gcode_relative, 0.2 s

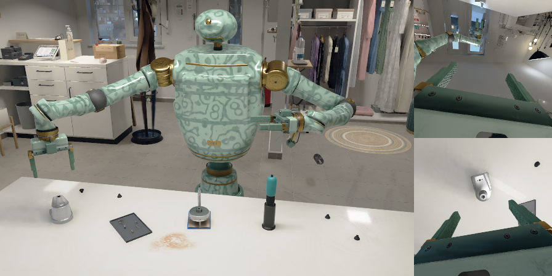R 546 -497 197, 0 0 -100, -65 76 0, 110. L 371 191 353, 32 -95 4, 94 32 8, 110. Base. Camera 1554 244 735, -92 -18 -35, -19 98 0

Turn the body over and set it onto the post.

T2 G91 G1 X-4.4 Y3.9 Z-4.2 A0.1 B2.7 C0.4 S110.0
